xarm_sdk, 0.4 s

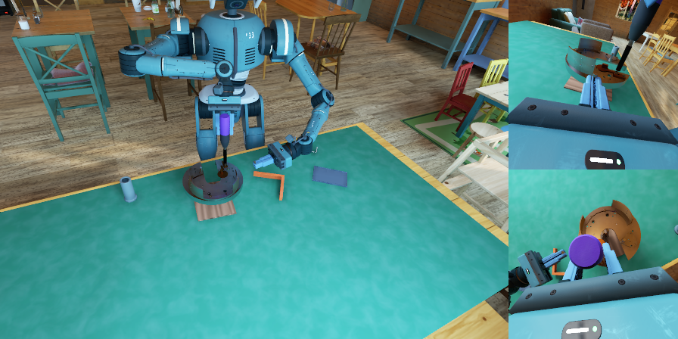R 488 -79 272, 57 -5 -82, -9 -100 0, 35. L 527 37 143, 25 -95 -17, -97 -26 0, 3. Base. Camera 1368 -167 876, -73 17 -66, 18 98 6
right.set_servo_cartesian([488.0, -78.9, 271.6, -179.9, -35.0, -5.2])
right.set_gripper_position(267)
left.set_servo_cartesian([527.4, 37.3, 143.1, -180.0, -80.2, -75.1])
left.set_gripper_position(20)
base.move(0.0, 0.0, 0.0)

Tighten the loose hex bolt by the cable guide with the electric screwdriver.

right.set_servo_cartesian([488.3, -78.9, 269.8, -179.9, -35.1, -5.2])
right.set_gripper_position(5)
left.set_servo_cartesian([527.0, 37.2, 143.1, -179.9, -80.2, -75.2])
left.set_gripper_position(3)
